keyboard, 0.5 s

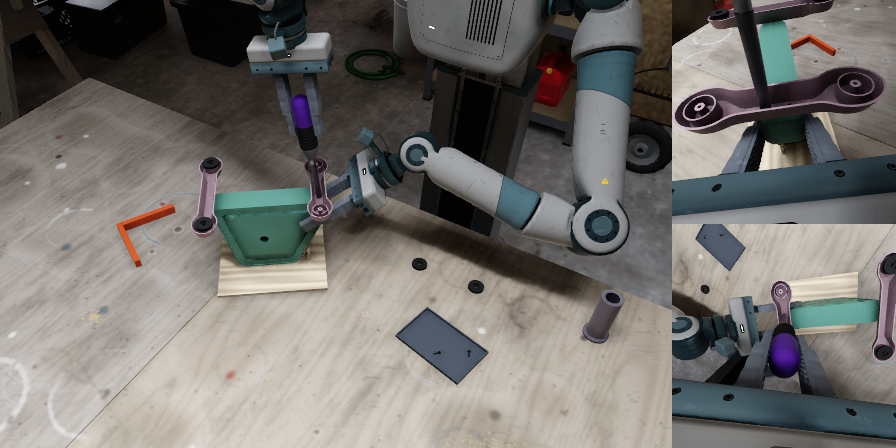R -51 634 892, 15 99 -3, -97 15 19, 33. L -55 845 891, -82 56 -6, -7 0 100, 47. Base. Camera 976, 0 70 72, 100 0 0

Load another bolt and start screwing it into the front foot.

R> d11 r1 j4 x33 L> x10
